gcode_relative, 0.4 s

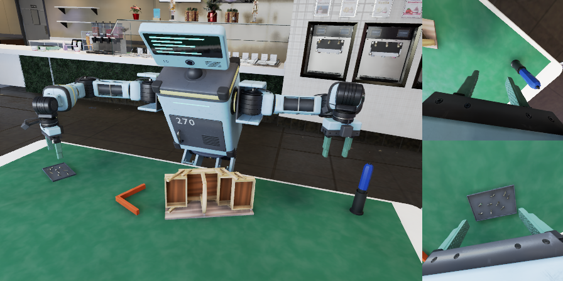R 433 -531 864, -1 0 -100, -46 -89 0, 110. L 311 592 997, 0 -1 -100, -36 93 0, 59. Base. Camera 1278 437 1386, -89 -27 -38, -31 95 3

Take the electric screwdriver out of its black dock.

T1 G91 G1 X-0.1 Y-0.6 Z0.3
T2 G91 G1 X-24.5 Y82.5 Z5.0 A0.4 B0.3 C13.5 S59.5
